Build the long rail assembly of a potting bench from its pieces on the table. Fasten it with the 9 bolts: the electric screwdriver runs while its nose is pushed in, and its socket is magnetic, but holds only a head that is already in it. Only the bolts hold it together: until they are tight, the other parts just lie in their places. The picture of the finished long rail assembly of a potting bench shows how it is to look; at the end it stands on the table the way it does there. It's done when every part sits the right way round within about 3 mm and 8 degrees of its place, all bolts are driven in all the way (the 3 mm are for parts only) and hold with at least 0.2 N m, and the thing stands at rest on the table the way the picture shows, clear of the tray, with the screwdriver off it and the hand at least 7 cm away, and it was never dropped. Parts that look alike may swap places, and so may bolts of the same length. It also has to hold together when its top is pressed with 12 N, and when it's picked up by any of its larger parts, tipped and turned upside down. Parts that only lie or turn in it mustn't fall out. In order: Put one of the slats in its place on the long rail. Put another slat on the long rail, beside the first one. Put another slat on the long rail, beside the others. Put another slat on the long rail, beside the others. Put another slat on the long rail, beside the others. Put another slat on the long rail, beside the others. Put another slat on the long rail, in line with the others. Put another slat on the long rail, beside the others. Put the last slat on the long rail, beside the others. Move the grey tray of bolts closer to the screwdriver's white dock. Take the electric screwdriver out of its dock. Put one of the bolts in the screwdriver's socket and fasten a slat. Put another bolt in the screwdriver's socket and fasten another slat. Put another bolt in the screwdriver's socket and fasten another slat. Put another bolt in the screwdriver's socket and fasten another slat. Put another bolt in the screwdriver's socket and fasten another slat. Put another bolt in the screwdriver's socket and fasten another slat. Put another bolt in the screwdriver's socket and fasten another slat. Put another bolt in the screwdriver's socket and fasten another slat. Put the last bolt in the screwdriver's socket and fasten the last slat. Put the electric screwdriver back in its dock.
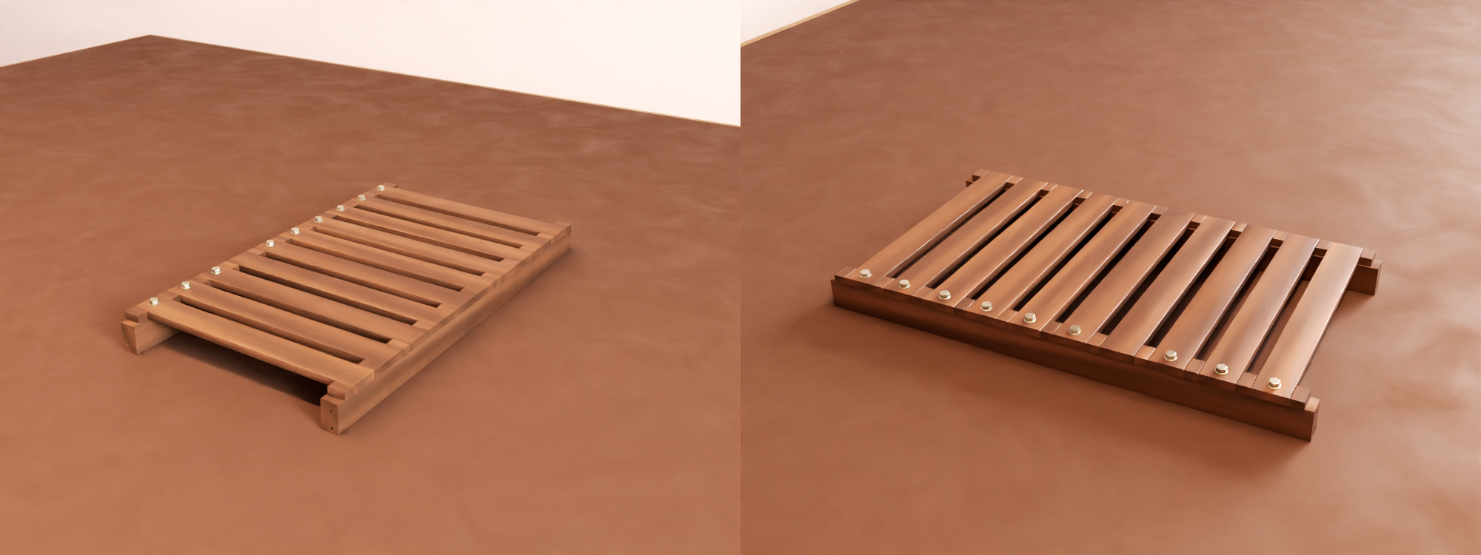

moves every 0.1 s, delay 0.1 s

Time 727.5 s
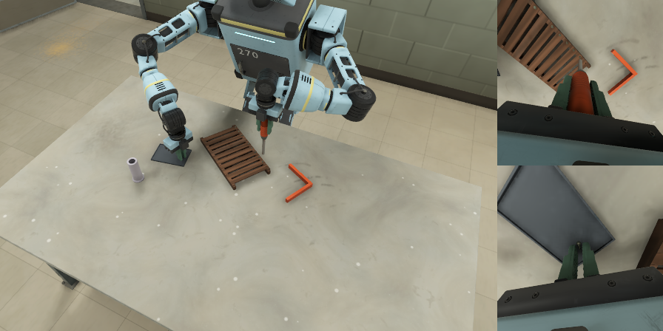C550 R428779497500600500569500573010e397690559 L513730487500600500590500457029e589690480

hold
hold
hold
R499501501
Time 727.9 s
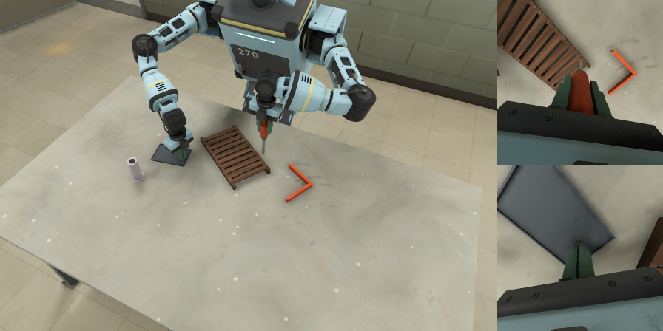C550 R429779497500600500568500573002e397691558 L513730487500600500590500457029e589690480

hold
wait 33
R500499501 L500499500500500501500
R500494501 L500499499500499503500
R502488499500502499500 L501499498500497506500
